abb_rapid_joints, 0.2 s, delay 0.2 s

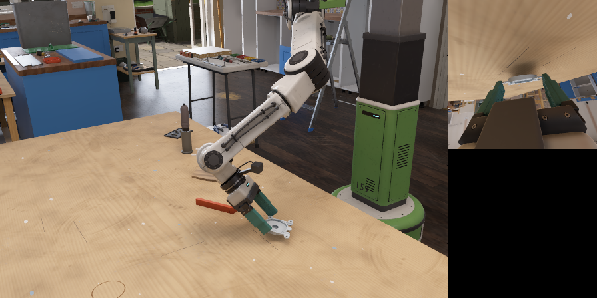R joints -58 74 120 63 -66 -93 28, 694 316 44, -47 48 -74, -71 -71 0, 82. Torso joints 489. Base. Camera 1287 1175 645, -45 -82 -36, -87 49 -4
MoveAbsJ [-57.6,74.4,119.8,63.5,-65.9,-93.1,28.0], vmax, fine, tool0;
g_MoveTo 81.8;
Set_torso [489.0];
Set_base [0.0,0.0,0.0];

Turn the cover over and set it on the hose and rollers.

MoveAbsJ [-71.3,76.9,114.7,76.0,-68.4,-83.6,30.8], vmax, fine, tool0;
g_MoveTo 76.0;
Set_base [0.0,-0.1,0.0];
